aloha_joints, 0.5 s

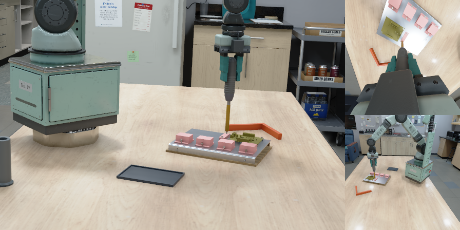R joints -55 39 -5 98 5 43 71, 316 366 208, 0 0 -100, -40 -92 0, 31. Camera 1439 -890 502, -71 66 -24, 67 74 4
[-0.962, 0.674, -0.089, 1.718, 0.079, 0.747, 1.247, 0.33]

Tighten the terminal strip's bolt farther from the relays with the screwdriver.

[-0.960, 0.681, -0.087, 1.721, 0.081, 0.736, 1.245, 0.00]
